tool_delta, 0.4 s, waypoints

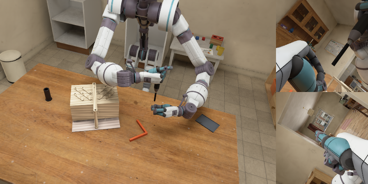R 222 698 1021, 71 -5 71, 71 -1 -71, 0, tips 84 118 99, 32 46 76, 7 44 71. L 162 946 950, -93 14 33, 36 35 86, 0, tips 24 -50 133, 28 -65 135, 9 -56 79. Base. Camera 1150, 6 65 75, 100 -8 0

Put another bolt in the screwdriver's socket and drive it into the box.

R501544519507499500500t500500500i500502499m500503497 L505501471519523481501t501496498i500502499m500500500
